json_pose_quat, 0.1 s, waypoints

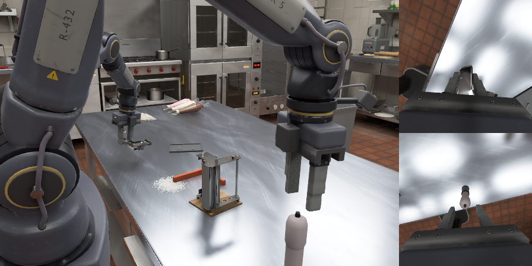R 431 -330 278, 0 0 -100, -17 -98 0, 50. L 401 661 75, -12 8 -99, 92 37 -9, 32. Base. Camera 70 -699 529, 42 86 -30, 90 -45 0
{"right": {"position": [0.431, -0.330, 0.278], "rotation": [0.002, -0.996, 0.088, 0.001], "gripper": 0.050}, "left": {"position": [0.401, 0.661, 0.075], "rotation": [0.073, -0.560, -0.826, 0.002], "gripper": 0.032}, "base": [0.000, 0.000, 0.000]}

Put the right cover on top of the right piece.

{"right": {"rotation": [0.001, -0.996, 0.094, 0.001]}, "left": {"position": [0.406, 0.589, 0.104], "rotation": [0.014, -0.553, -0.829, 0.085], "gripper": 0.023}}
